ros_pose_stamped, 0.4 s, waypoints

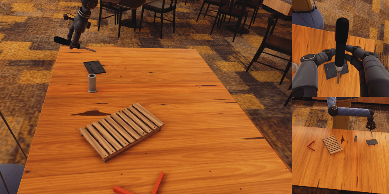R 571 230 172, -29 33 -90, 30 92 25, 23, tips 0 -24 176, 15 22 178, -15 21 178. Base. Camera 274 -962 708, 46 67 -58, 86 -50 10
pose: {position: {x: 0.5713, y: 0.2304, z: 0.1724}, orientation: {x: -0.126, y: -0.966, z: -0.151, w: 0.169}}
gripper: {position: 0.0229}
thumb: {thumb_x: 0.0000, thumb_y: -0.0238, thumb_z: 0.1757}
index: {index_x: 0.0152, index_y: 0.0219, index_z: 0.1776}
middle: {middle_x: -0.0152, middle_y: 0.0214, middle_z: 0.1779}
base: {forward: 0.0000, left: 0.0000, turn_left: 0.000}

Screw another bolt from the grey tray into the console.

pose: {position: {x: 0.5485, y: 0.2678, z: 0.1079}, orientation: {x: -0.071, y: -0.965, z: -0.178, w: 0.180}}
gripper: {position: 0.0080}
thumb: {thumb_x: 0.0000, thumb_y: -0.0032, thumb_z: 0.1674}
index: {index_x: 0.0152, index_y: 0.0059, index_z: 0.1720}
middle: {middle_x: -0.0152, middle_y: 0.0020, middle_z: 0.1709}
